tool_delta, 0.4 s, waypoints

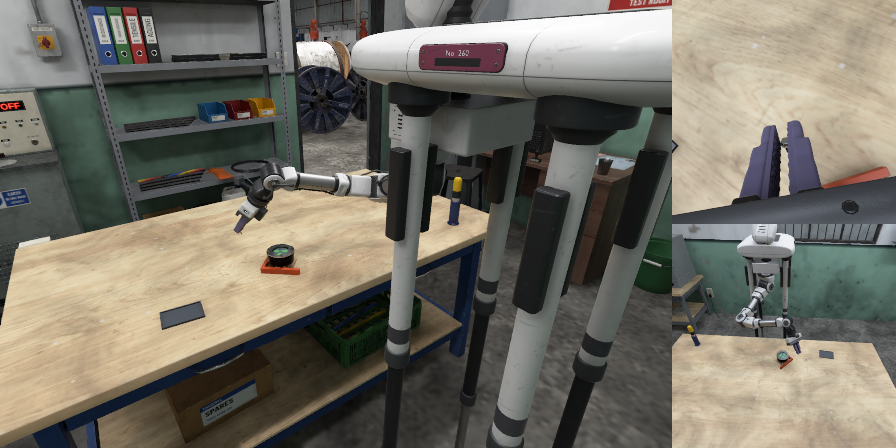R -326 522 1112, -58 80 15, 25 0 97, 8. Base. Camera 678, -1 42 91, 100 2 0

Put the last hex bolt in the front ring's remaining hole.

R455546482528532472492
